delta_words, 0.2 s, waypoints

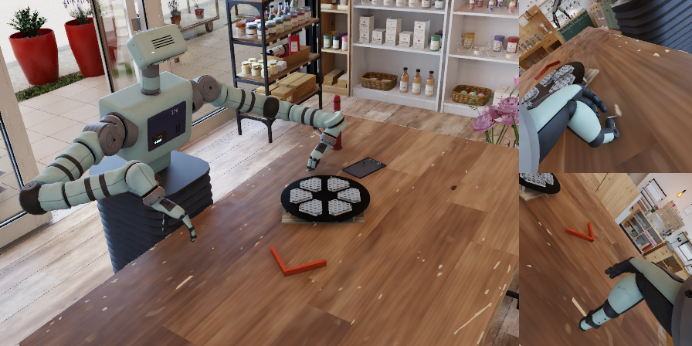R -288 858 1242, 1 100 0, 90 -1 -44, 81, tips 13 -11 103, 18 87 105, 3 89 105. L 141 1001 1835, -19 97 17, 53 -4 85, 7, tips 15 -25 90, 15 -53 91, 5 -37 62. Base. Camera 1007, -3 48 88, 100 7 0

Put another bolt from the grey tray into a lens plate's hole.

R right 0t500500500i500501499m500500500 L left 1 down 5 close 1t500500500i500500500m500500500
